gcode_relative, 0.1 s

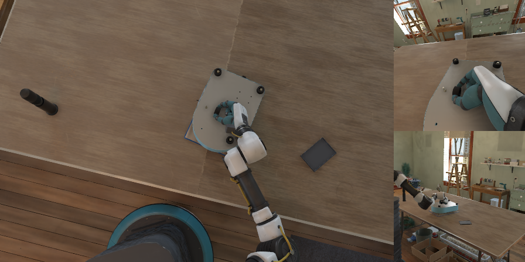R 514 -435 105, 45 55 -71, 77 -64 -1, 11, tips 16 29 124, 15 65 126, 6 44 63, -10 42 57, -22 41 51. Base. Camera 253 -275 1259, 18 -6 -98, -28 -96 0

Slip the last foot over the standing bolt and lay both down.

G91 G1 X0.0 Y0.1 Z-0.3 A0.0 B0.0 C0.0 S0.0
M100 (thumb) -0.5 -5.0 1.0
M100 (index) -0.5 4.6 1.1
